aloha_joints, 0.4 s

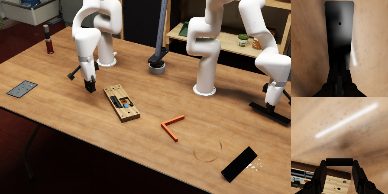R joints -4 -2 26 146 8 31 43, 433 -173 91, 6 9 -99, -47 -88 -11, 48. L joints -20 2 -59 150 3 29 -8, 124 694 53, 0 0 -100, 96 -27 0, 7. Camera 1548 773 1049, -71 -39 -58, -48 88 0
[-0.353, 0.030, -1.036, 2.613, 0.051, 0.511, -0.139, 0.08, -0.076, -0.034, 0.460, 2.544, 0.144, 0.544, 0.753, 0.54]

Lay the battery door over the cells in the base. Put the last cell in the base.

[-0.353, 0.029, -1.036, 2.613, 0.052, 0.512, -0.140, 0.00, 0.049, 0.114, 0.539, 2.405, -0.015, 0.519, 1.200, 0.48]
